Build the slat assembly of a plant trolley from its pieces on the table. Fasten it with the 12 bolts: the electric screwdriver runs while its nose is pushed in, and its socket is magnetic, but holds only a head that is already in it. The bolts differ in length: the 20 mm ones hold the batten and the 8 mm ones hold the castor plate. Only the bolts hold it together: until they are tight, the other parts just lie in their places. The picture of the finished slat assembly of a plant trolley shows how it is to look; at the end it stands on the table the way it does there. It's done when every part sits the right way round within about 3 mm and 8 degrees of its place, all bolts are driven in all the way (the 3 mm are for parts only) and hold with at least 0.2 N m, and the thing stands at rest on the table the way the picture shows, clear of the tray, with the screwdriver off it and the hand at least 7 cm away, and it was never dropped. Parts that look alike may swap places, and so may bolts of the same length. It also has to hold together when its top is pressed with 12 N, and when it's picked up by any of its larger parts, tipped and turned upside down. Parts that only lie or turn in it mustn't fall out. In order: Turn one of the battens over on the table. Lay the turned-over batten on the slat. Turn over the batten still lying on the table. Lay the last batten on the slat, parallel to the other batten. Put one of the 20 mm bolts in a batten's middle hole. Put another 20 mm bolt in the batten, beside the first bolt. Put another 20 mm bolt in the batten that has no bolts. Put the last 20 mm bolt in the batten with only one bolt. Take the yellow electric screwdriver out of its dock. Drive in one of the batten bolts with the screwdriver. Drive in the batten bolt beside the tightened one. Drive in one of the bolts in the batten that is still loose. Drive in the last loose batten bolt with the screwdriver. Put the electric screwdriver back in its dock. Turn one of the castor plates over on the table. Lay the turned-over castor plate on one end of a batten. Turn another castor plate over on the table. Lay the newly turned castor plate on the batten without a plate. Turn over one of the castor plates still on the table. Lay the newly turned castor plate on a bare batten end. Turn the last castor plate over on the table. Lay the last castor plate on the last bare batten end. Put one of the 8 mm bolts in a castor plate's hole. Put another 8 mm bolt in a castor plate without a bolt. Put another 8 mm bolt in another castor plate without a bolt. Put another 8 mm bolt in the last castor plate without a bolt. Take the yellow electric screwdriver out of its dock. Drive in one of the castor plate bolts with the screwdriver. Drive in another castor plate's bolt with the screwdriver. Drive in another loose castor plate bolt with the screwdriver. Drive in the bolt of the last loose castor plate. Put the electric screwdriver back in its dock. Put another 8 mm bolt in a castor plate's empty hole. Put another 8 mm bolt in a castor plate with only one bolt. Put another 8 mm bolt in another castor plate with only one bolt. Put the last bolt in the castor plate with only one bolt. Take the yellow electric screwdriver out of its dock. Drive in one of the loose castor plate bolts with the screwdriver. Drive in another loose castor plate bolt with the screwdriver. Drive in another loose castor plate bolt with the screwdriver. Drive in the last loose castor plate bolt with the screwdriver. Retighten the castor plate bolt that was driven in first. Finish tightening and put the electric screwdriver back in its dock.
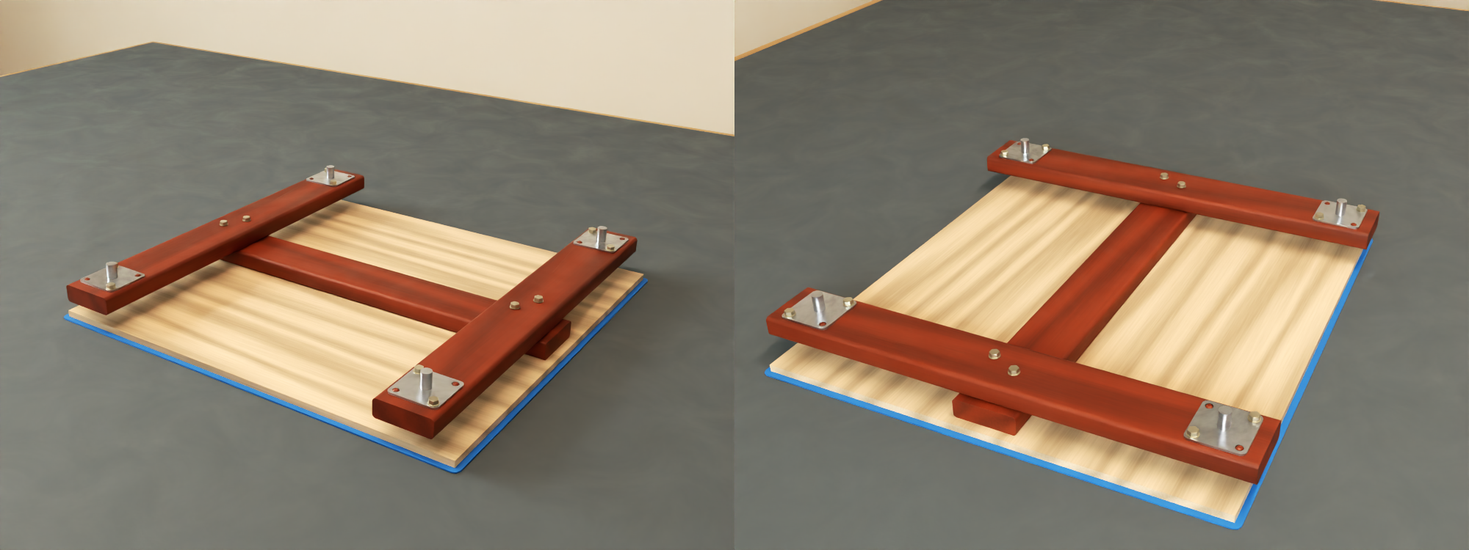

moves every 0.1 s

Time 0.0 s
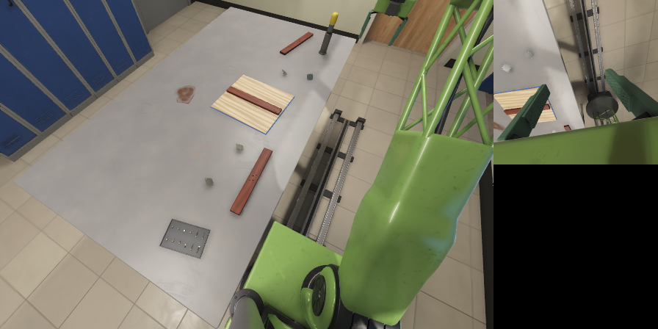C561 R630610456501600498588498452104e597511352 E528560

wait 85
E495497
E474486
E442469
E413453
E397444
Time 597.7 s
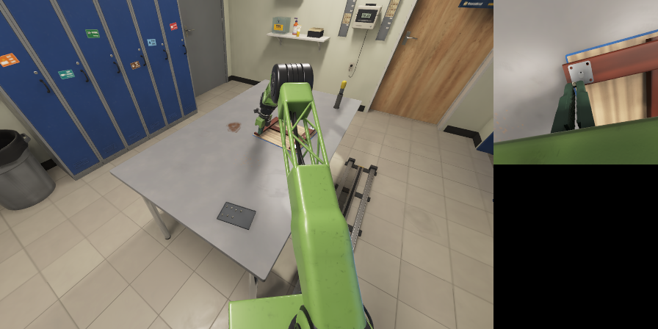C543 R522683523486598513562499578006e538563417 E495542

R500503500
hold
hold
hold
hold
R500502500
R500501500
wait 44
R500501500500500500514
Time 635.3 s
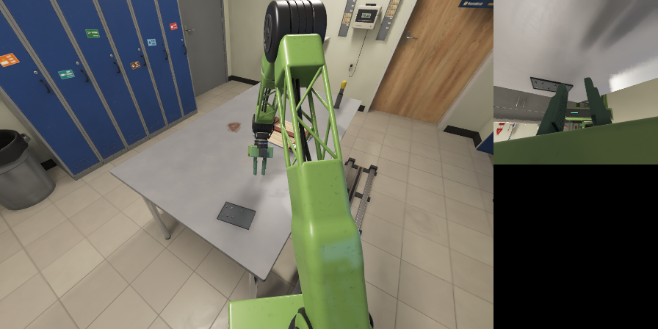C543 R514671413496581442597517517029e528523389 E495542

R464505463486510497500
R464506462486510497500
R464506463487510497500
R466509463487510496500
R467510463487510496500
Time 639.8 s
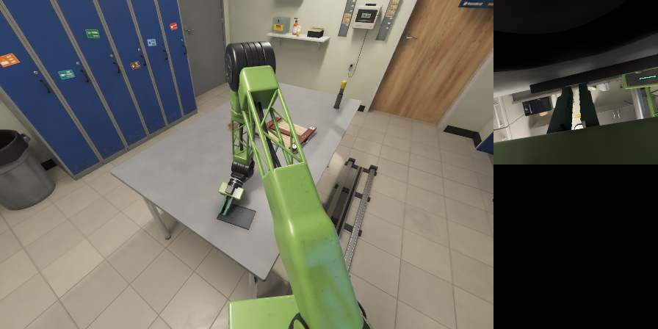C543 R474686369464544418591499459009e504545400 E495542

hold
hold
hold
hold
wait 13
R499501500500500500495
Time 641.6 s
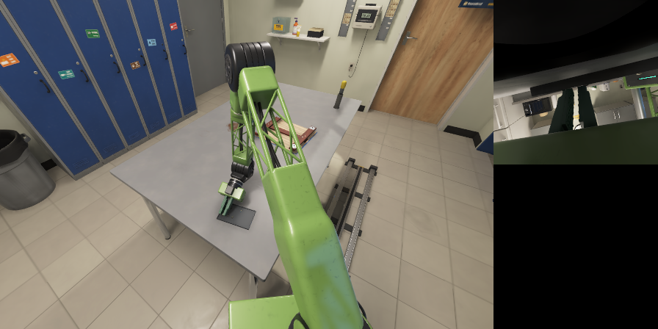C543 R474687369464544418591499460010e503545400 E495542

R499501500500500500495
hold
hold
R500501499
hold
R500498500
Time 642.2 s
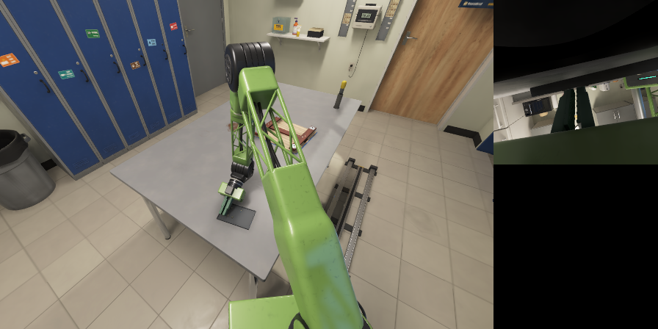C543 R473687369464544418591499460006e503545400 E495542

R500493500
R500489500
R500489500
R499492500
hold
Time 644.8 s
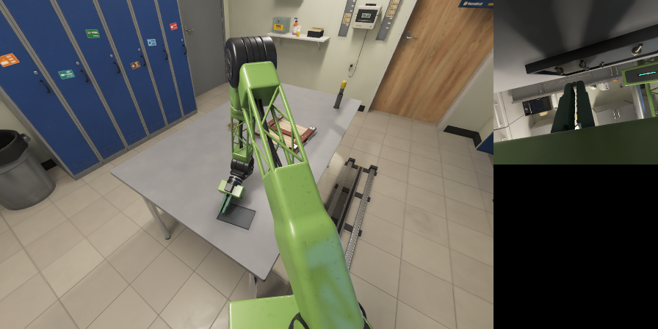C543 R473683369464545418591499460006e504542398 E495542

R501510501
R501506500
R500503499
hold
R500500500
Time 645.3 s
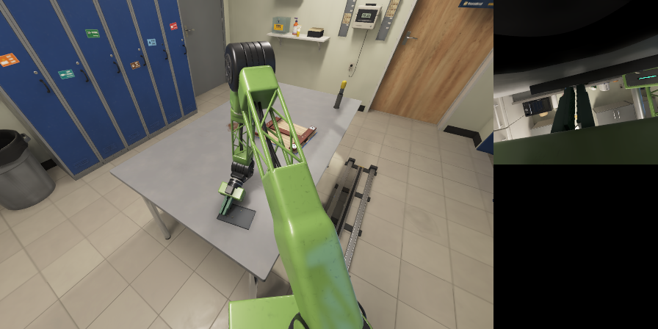C543 R474686369464544418591499460006e503545400 E495542

hold
hold
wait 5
R500500500500500500504
hold
R500499500
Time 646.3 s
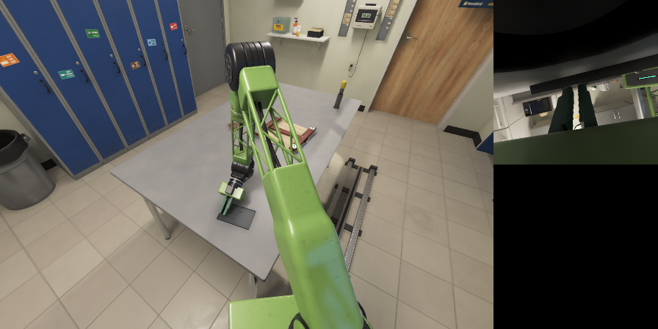C543 R474686369464544418591499460010e504545400 E495542

R500494500
R500489500500499500519
R500486503500495500500
R501487506500492500500
R501496505500493500500
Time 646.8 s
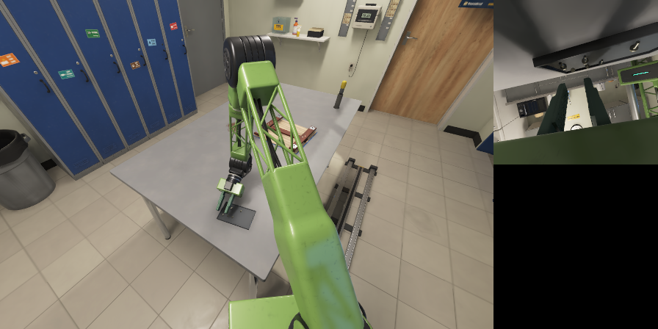C543 R474681370470545416594499466029e503540397 E495542

R501506503500495500500
R500507502500497500500
hold
hold
hold
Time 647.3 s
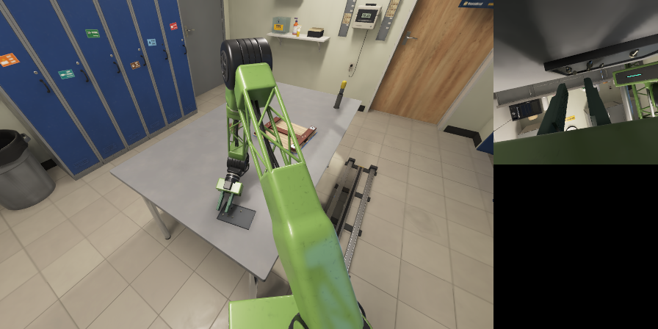C543 R474682371474545414596499470029e501542397 E495542

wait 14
R500500500500500500486
R500502498500503500500
R500505496500506500482
R500507496500506500500
R499506497500504500500
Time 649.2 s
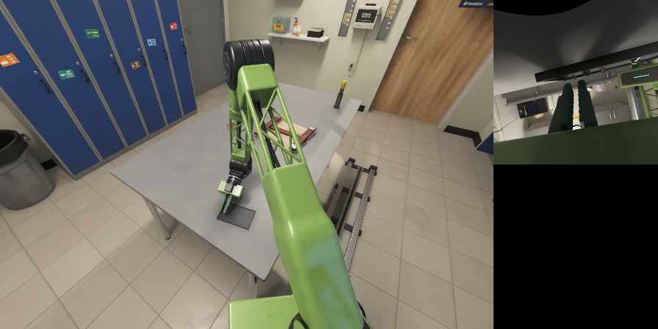C543 R474684370469545416593499464010e502543399 E495542

R499505498500502500500
R500504499500501500500
R500504499
R500504499
hold
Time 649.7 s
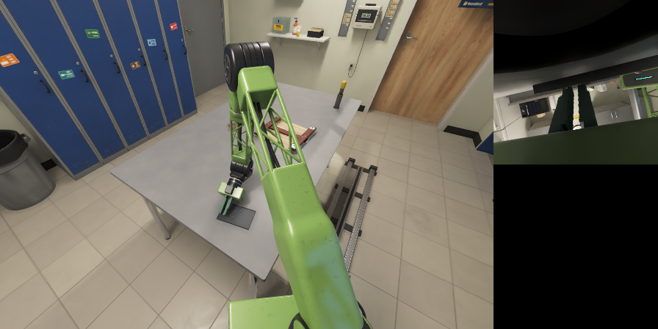C543 R474687369467545417593499462010e503545400 E495542

R499502499
hold
hold
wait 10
R499501500500500500495
R499501500500500500495
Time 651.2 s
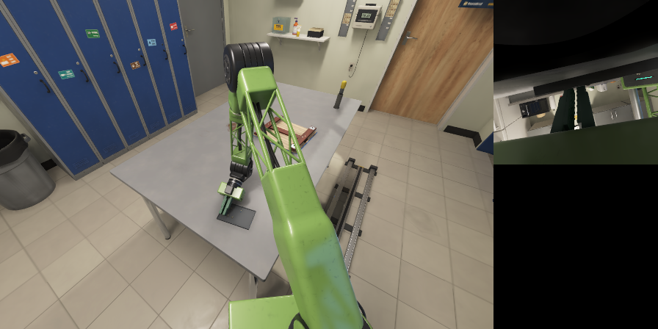C543 R474687369467544417593499462006e502545400 E495542

R500501500500500500493
hold
hold
hold
R500499500
R500494500
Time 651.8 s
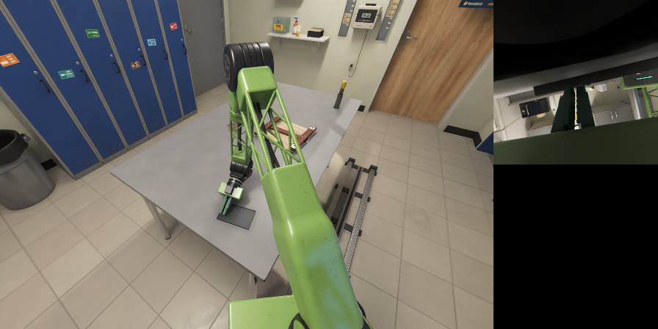C543 R474687369467544417593499462006e502545400 E495542

R500490500
R500489500
R500491500
R500495500
hold
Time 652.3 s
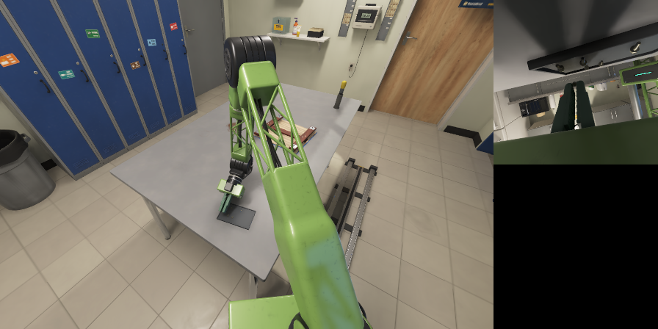C543 R474682369467545417593499462006e503541397 E495542

hold
hold
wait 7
R500497500
R500490500
R500481500
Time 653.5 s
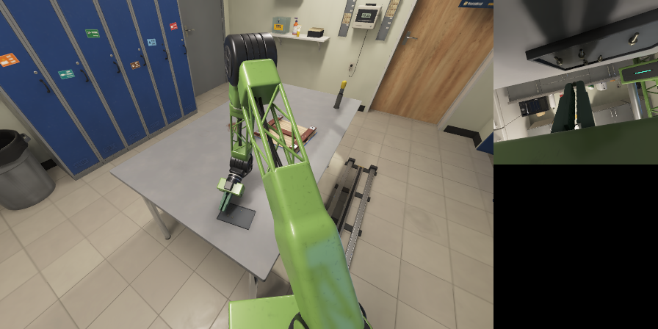C543 R474679369467545417593499462006e504539396 E495542

R499473500
R499470499
R500476499
R501485500
R501494501
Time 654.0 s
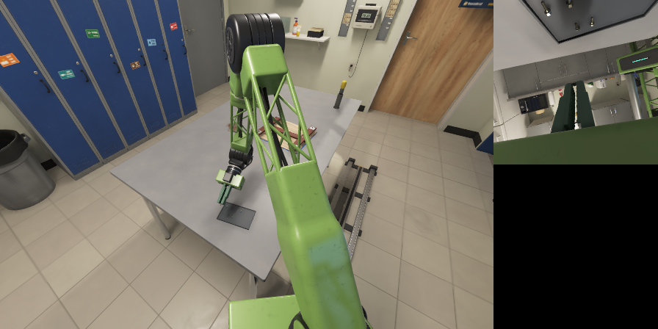C543 R474667369467545417593499462006e506529388 E495542

hold
hold
hold
hold
B501500493
B502499478
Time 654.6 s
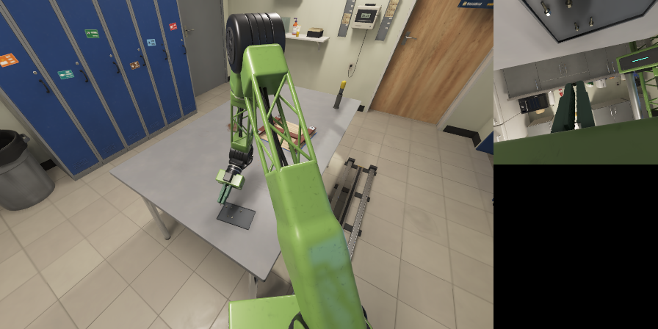C543 R474667369467545417593499462006e506528388 E495542

B502498465
B503498463
B502499474
hold
R499499499
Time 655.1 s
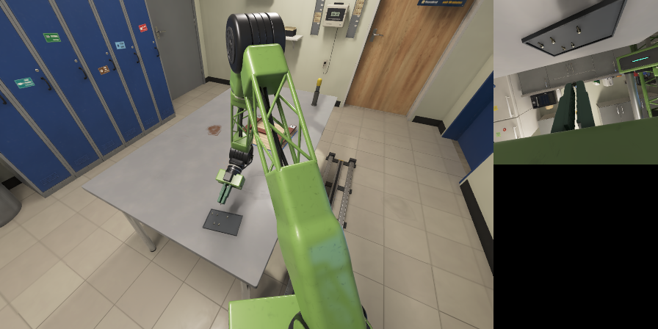C543 R474667369467544417593499462006e506528388 E495542

hold
hold
hold
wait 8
R502500502
R506498509502498501500
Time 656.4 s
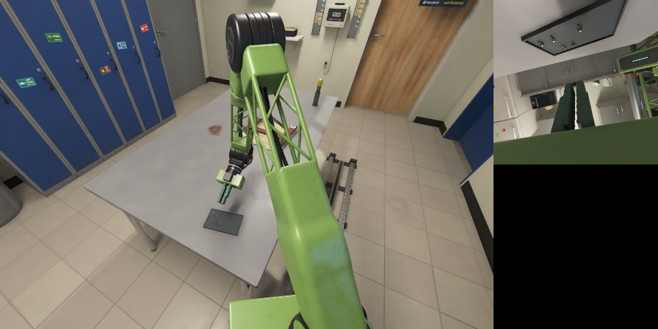C543 R474667370467545417593499462006e507528388 E495542

R512497519505496501500
R519495528507494502500
R524495536508493503500
R526495541509492503500
R527496542510491502500
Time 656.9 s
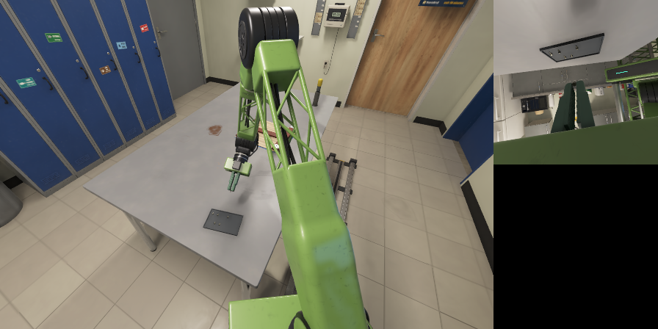C543 R485664386474554420596508474006e515526388 E495542

R528496541510491502500
R529496541510491503500
R529498543510491503500
R529499544510491503500
R528499544510491503500
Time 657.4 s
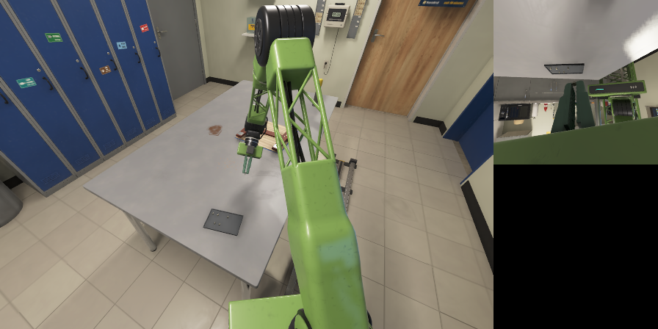C543 R501662410483567428598516492006e525525390 E495542

R528498544511491503500
R528500545511491503500
R528502545510491503500
R527504545510491502500
R527504545511491502500
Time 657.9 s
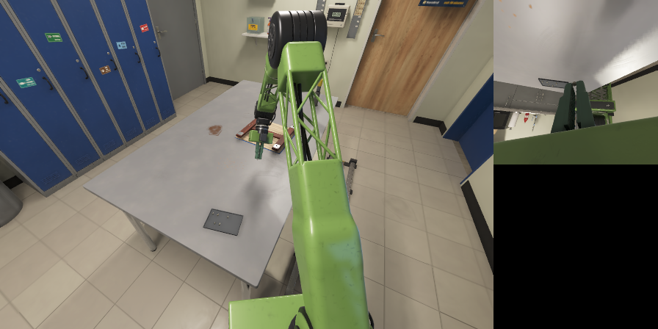C543 R516662434490579440597522513006e533528394 E495542

R526503545511491503500
R527502545510491503500
R527503545510491503500
R527504546511491503500
R527504545511491503500
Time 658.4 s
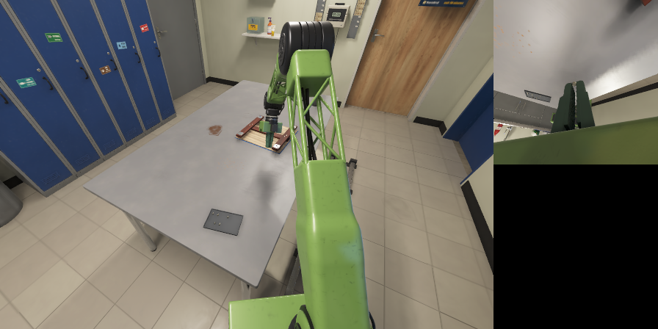C543 R531663459494589454591523533006e541534399 E495542

R526504544511491503500
R526506545511491503500
R527506545511491503500
R527506545511491503500
R528506545510491503500
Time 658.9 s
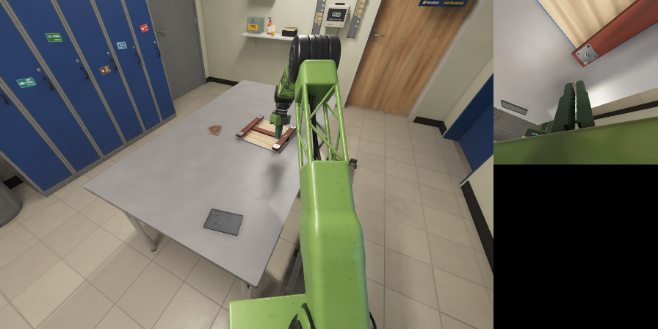C543 R546665484495596472582520553006e550543406 E495542

R527507545510491503500
R527508544511492503500
R526508544511492503500
R526510544511491503500
R526511545511491503500
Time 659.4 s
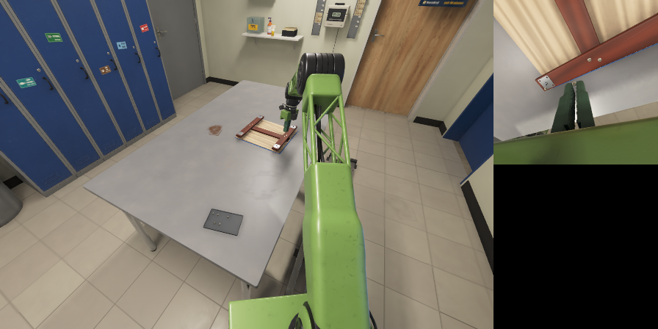C543 R561669508492599489571514569006e560556413 E495542

R525510545511492503500
R525511545511492503500
R524512545510491503500
R522513543510492503500
R519512538509493503500
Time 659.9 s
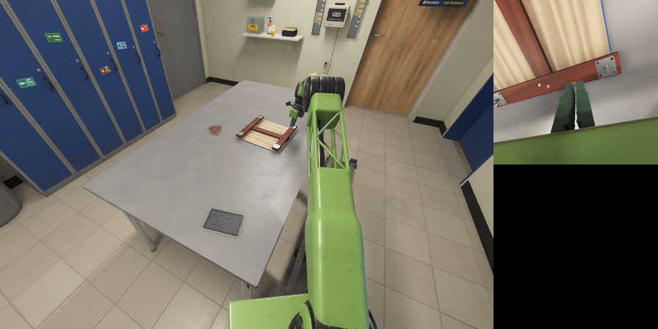C543 R575675532487599505558504581006e570576421 E495542

R513508528507495502500
R508507517505497501500
R503503508
hold
hold
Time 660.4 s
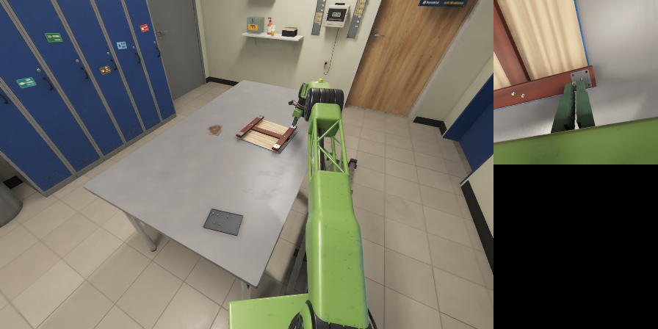C543 R579678540484598511554499584006e573586425 E495542

hold
hold
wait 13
R502502499
R505505497
R506507496
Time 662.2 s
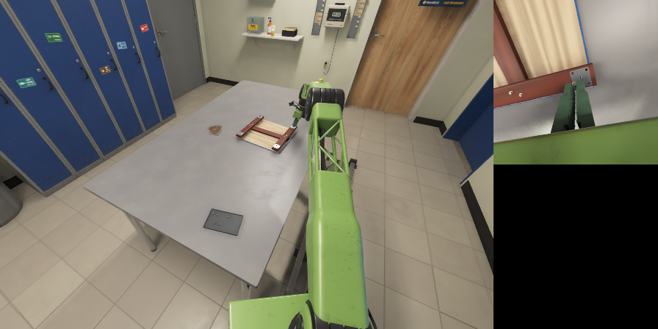C543 R581679540484598512554499584006e574585424 E495542

R506507497
R504506497
R501506498
R499504499
R500503500
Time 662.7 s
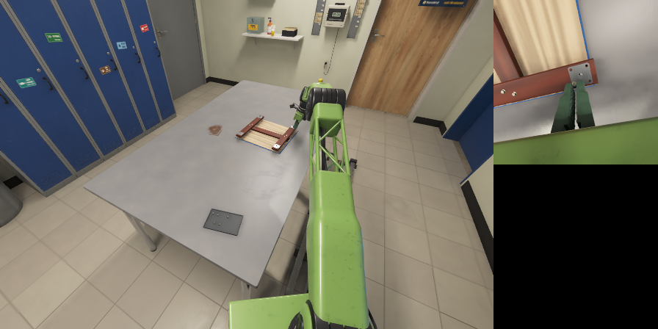C543 R582682538484598512554499584006e575585424 E495542

R500502500
hold
hold
hold
hold
